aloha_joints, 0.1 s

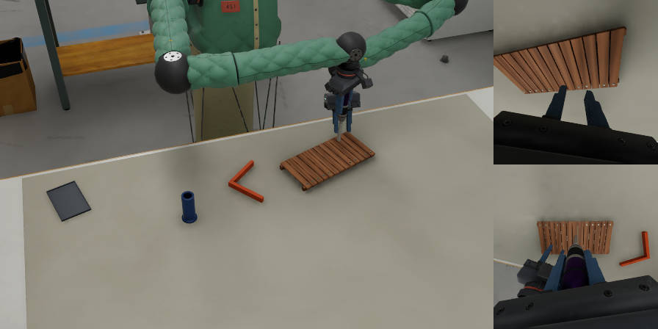R joints 91 14 -86 100 -89 94 56, 689 166 262, 1 1 -100, 50 -87 0, 29. L joints 86 60 -103 135 52 -72 74, 619 215 109, 42 -6 -91, 15 99 0, 32. Torso joints 637. Base. Camera 1988 -552 1357, -70 22 -68, 29 96 1
[1.507, 1.046, -1.799, 2.355, 0.910, -1.249, 1.293, 0.29, 1.588, 0.236, -1.494, 1.738, -1.560, 1.638, 0.976, 0.27, 0.637, 0.000, 0.000, 0.000]

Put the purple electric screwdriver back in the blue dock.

[1.563, 1.153, -1.809, 2.381, 0.968, -1.224, 1.203, 0.36, 1.589, 0.338, -1.485, 1.799, -1.549, 1.648, 0.935, 0.18, 0.632, 0.000, 0.000, 0.000]
